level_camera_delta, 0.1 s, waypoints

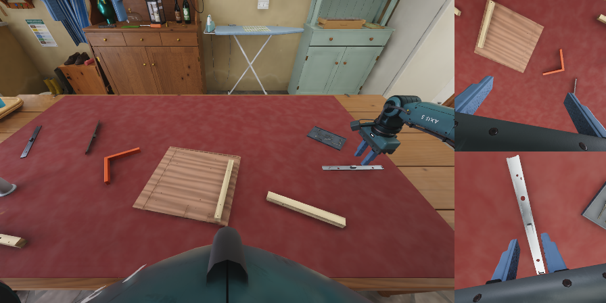R 491 468 436, 1 100 -1, -2 1 100, 34. L -258 47 413, 0 100 0, -100 0 0, 110. Base. Head 0 45. Camera 528, 0 71 71, 100 0 0

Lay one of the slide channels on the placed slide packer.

R501508501501499499500 L500500500 E501500
